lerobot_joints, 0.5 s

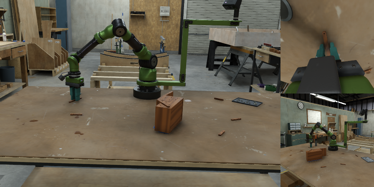R joints 37 47 -47 102 27 59 88, 139 -410 15, 0 0 -100, 46 89 0, 22. Camera 1688 -30 473, -97 -1 -26, -1 100 3
{"j1.pos": 36.7, "j2.pos": 47.1, "j3.pos": -46.7, "j4.pos": 101.9, "j5.pos": 27.4, "j6.pos": 59.1, "j7.pos": 87.9, "grip.pos": 23}

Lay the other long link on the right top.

{"j1.pos": 37.2, "j2.pos": 47.1, "j3.pos": -46.4, "j4.pos": 101.8, "j5.pos": 27.5, "j6.pos": 59.5, "j7.pos": 87.4, "grip.pos": 0}
